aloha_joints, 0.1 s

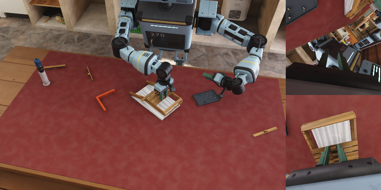R joints 115 -1 -91 70 -94 87 -165, 531 63 97, 1 0 -100, 83 -56 0, 25. L joints 103 68 -89 92 -27 97 -161, 385 295 168, -56 -77 -30, 33 -54 77, 30. Torso joints 377. Base. Camera 1556 206 1241, -65 -17 -74, -22 97 -3
[1.805, 1.188, -1.556, 1.599, -0.478, 1.685, -2.806, 0.27, 2.000, -0.014, -1.587, 1.219, -1.646, 1.522, -2.882, 0.22, 0.377, 0.000, 0.000, 0.000]

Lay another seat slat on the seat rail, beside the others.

[1.808, 1.186, -1.557, 1.599, -0.481, 1.687, -2.797, 0.27, 2.015, -0.011, -1.577, 1.227, -1.636, 1.535, -2.878, 0.22, 0.377, 0.000, 0.000, 0.000]
